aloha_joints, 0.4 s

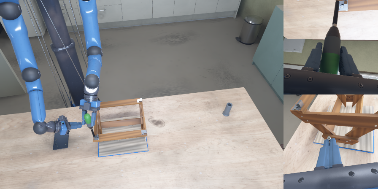R joints 10 28 43 58 -88 69, 560 -105 939, -1 86 -51, 100 0 -1, 2. L joints -20 31 77 14 -69 -20, 692 -57 1096, 50 -42 -76, 64 77 0, 38. Torso joints 832. Base. Camera 1428 -93 2051, -60 29 -74, 46 89 -3
[-0.344, 0.539, 1.337, 0.240, -1.204, -0.356, 0.40, 0.169, 0.482, 0.751, 1.017, -1.539, 1.206, 0.02, 0.832, 0.000, 0.000, 0.000]

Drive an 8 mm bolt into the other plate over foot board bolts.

[-0.342, 0.541, 1.326, 0.248, -1.198, -0.368, 0.30, 0.169, 0.487, 0.742, 1.017, -1.537, 1.203, 0.00, 0.832, 0.000, 0.000, 0.000]
